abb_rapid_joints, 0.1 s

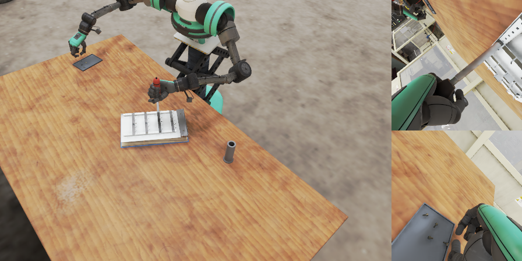R joints 40 66 -24 97 55 -57 19, 602 -410 37, 8 -4 -100, 100 1 8, 2, tips 17 35 106, 18 59 108, 6 43 74, -10 40 66, -21 39 59. L joints 41 50 -18 97 93 -33 -129, 693 265 162, 99 0 -11, 2 99 16, 0, tips 35 -64 103, 20 -38 67, 5 -36 68, -9 -32 63, -22 -31 61. Torso joints 153. Base. Camera 1405 1048 1115, -55 -39 -74, -63 77 6
T_ROB_R: MoveAbsJ [40.2,66.3,-23.7,97.5,54.7,-57.1,19.0], vmax, fine, tool0;
T_ROB_R: g_MoveTo 1.7;
T_ROB_R: Set_thumb [17.2,34.7,106.1];
T_ROB_R: Set_index [18.3,59.2,108.2];
T_ROB_R: Set_middle [6.2,43.5,74.1];
T_ROB_R: Set_ring [-9.9,40.0,65.9];
T_ROB_R: Set_little [-20.9,39.2,59.3];
T_ROB_L: MoveAbsJ [41.1,50.4,-18.3,97.0,92.8,-33.3,-129.3], vmax, fine, tool0;
T_ROB_L: g_MoveTo 0.0;
T_ROB_L: Set_thumb [35.3,-64.0,102.8];
T_ROB_L: Set_index [20.1,-37.8,67.4];
T_ROB_L: Set_middle [5.1,-36.3,67.6];
T_ROB_L: Set_ring [-8.8,-32.5,63.2];
T_ROB_L: Set_little [-21.9,-30.9,60.7];
Set_torso [152.6];
Set_base [0.0,0.0,0.0];

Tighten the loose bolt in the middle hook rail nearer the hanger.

T_ROB_R: MoveAbsJ [40.3,66.2,-23.7,97.5,54.7,-57.2,18.9], vmax, fine, tool0;
T_ROB_R: g_MoveTo 1.6;
T_ROB_R: Set_thumb [17.3,34.7,106.1];
T_ROB_R: Set_index [18.3,59.3,108.1];
T_ROB_R: Set_middle [6.1,43.4,73.8];
T_ROB_R: Set_ring [-9.9,39.9,65.8];
T_ROB_R: Set_little [-21.5,39.3,58.7];
T_ROB_L: MoveAbsJ [40.9,50.0,-18.4,96.5,93.0,-33.2,-130.1], vmax, fine, tool0;
T_ROB_L: Set_thumb [34.7,-65.3,102.1];
T_ROB_L: Set_index [21.0,-46.7,57.3];
T_ROB_L: Set_middle [5.3,-47.2,59.4];
T_ROB_L: Set_ring [-9.4,-41.4,55.2];
T_ROB_L: Set_little [-21.6,-39.0,48.7];
Set_base [0.0,-0.2,0.0];
